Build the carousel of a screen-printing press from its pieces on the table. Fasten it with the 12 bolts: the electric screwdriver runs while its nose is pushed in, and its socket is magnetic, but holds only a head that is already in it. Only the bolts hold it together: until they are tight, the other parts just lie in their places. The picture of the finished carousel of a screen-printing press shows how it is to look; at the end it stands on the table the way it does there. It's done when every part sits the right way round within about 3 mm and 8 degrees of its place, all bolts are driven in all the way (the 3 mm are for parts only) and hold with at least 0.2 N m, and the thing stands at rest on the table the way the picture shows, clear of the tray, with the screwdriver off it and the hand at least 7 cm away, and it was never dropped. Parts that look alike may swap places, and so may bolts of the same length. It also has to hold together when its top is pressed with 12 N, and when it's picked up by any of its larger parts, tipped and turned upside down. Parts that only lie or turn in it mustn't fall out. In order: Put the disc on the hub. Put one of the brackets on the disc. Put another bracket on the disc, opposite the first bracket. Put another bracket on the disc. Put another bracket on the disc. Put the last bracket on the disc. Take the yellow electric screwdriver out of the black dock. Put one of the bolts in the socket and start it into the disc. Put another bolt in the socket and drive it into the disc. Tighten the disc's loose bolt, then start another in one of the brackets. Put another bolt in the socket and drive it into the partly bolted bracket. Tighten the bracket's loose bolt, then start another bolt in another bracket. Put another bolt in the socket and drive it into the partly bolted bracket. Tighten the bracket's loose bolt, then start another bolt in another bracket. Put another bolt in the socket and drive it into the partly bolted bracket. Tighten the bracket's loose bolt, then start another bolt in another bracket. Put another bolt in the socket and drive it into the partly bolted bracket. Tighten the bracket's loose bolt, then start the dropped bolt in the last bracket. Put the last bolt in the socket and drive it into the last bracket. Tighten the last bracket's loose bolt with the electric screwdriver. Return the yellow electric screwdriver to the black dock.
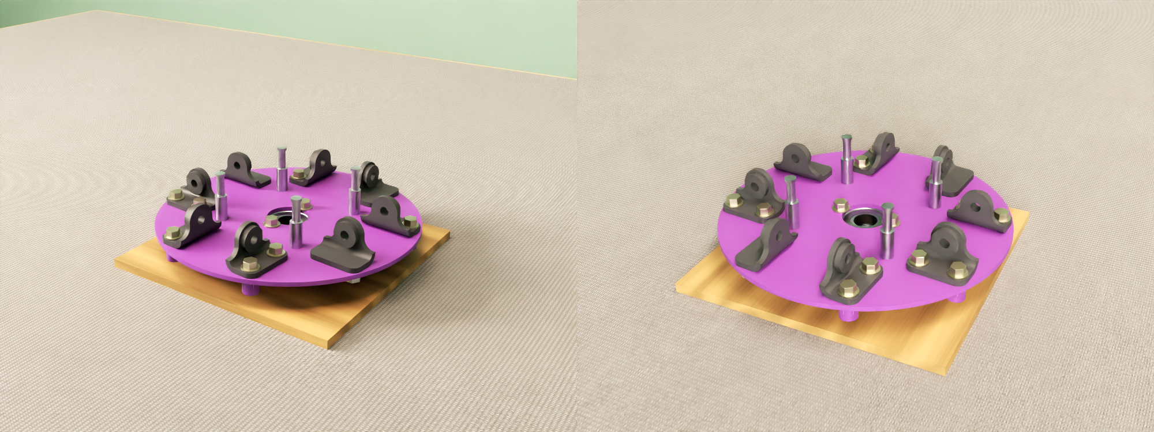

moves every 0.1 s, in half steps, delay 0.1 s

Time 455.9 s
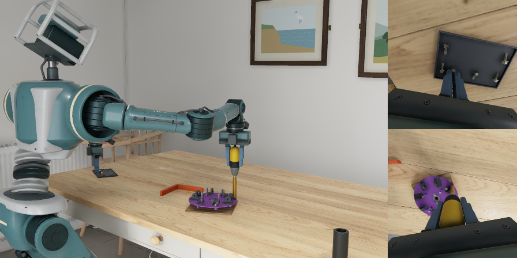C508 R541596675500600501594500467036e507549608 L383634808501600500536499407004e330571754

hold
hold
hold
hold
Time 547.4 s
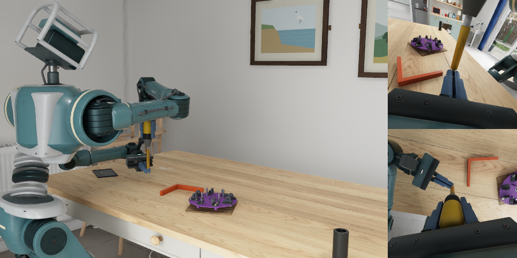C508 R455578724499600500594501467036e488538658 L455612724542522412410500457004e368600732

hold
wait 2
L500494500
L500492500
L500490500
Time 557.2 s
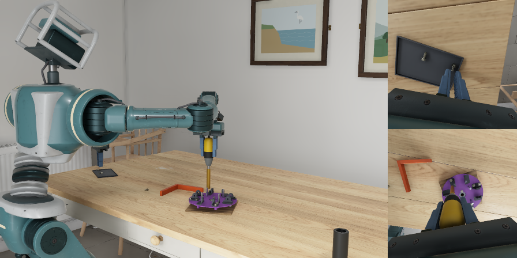C508 R517590689499600501595501467036e507543614 L386630813499600499453500588010e339572756

L500516500
L499512498
R500500500 L501508498
L503504495
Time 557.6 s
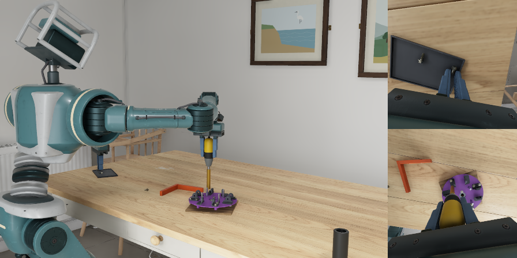C508 R517591689499600501595501467036e507543614 L386633813499600499453500588010e340573755

L505502495
L503504495
R501500502 L503508495
hold
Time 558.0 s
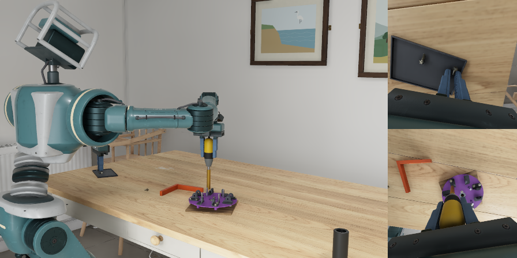C508 R517591689499600501595501467036e507543614 L386633812498600499452500588011e339573755

hold
L500502500
L500502500500500500490
hold
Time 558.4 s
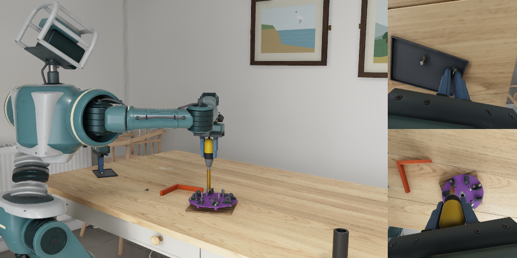C508 R517591689499600501595501467036e507544614 L387634812498600499453500588010e340574755

hold
hold
hold
hold
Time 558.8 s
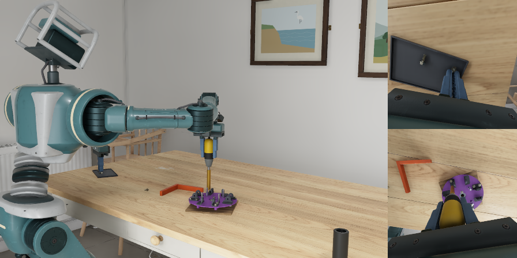C508 R517591689499600501595501467036e507544614 L387634812498600499453500588004e340574755

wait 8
R499496498
R499496496
hold
hold
hold
hold
hold
hold
hold
R498498501
hold
hold
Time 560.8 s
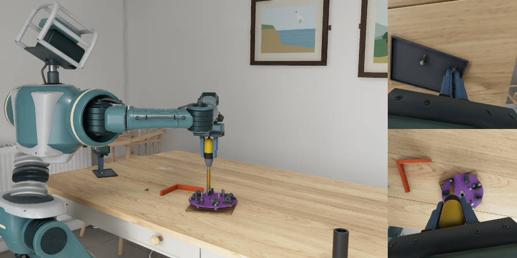C508 R517591689499600501595501467036e507543614 L387634812498600499453500588004e340574755

hold
hold
R501498502
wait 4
R500502500
R500504500
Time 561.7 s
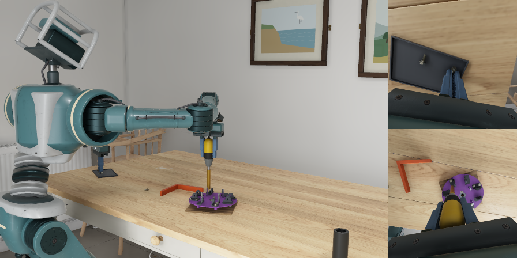C508 R517591689499600501595501467036e507544614 L387634812498600499453500588004e340574755

R500506500
R500506500
R499506498
R499504498
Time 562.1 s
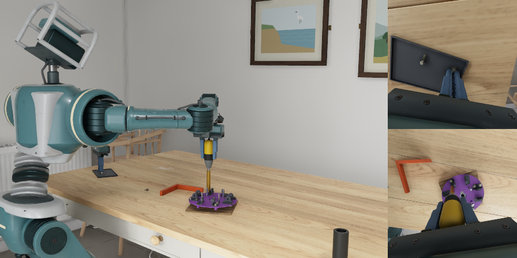C508 R517593689499600501595501467036e507544614 L387634812498600499453500588004e340574755

R500502500
hold
hold
hold
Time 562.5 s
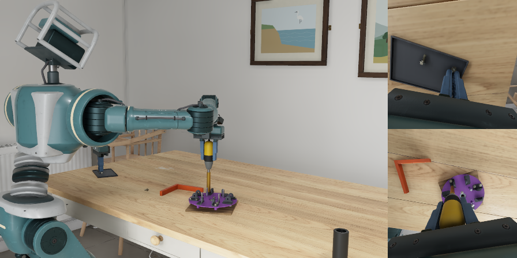C508 R517593689499600501595501467036e507545614 L387634812498600499453500588004e340574755

Re500512500
hold
R498498501
R499502502
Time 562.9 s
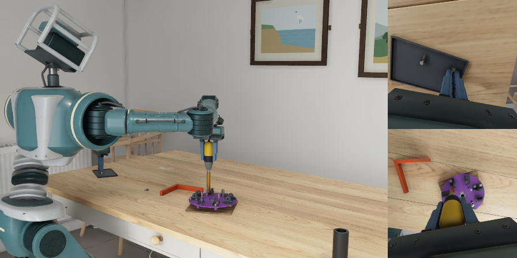C508 R517593689499600501595501467036e507546614 L387634812498600499453500588004e339575755

R498510501
R500512500
R500506500
R500502500
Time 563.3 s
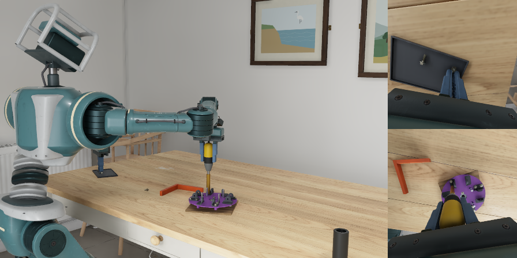C508 R517596689499600501595501467036e507547614 L387634812498600499453500588004e339575755

hold
hold
hold
hold
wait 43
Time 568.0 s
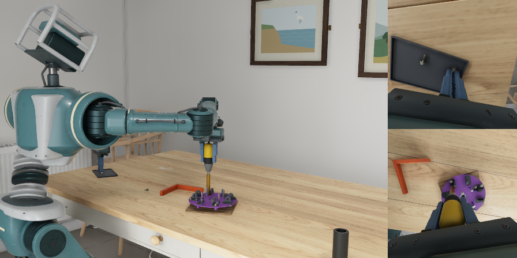C508 R517596689499600501595501467036e507547614 L387634812498600499453500588004e339575755

hold
hold
hold
hold
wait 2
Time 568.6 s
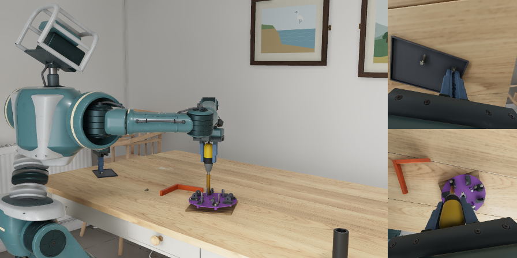C508 R517596689499600501595501467036e507547614 L387634812498600499453500588004e339575755

hold
hold
hold
hold
hold
